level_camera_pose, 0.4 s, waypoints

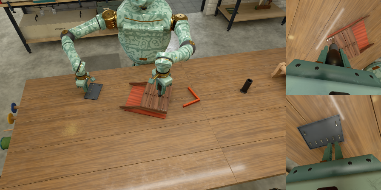R -386 1015 900, 0 100 0, -19 -1 -98, 10. L 98 811 716, 0 100 0, -57 0 82, 34. Base. Camera 1068, 0 77 64, 100 0 0
R403754475500600500481499402010 L525703429500600500443500582034 B500500500

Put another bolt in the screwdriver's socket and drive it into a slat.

R404759475500600500481500402011 L525703429500600500443500582000
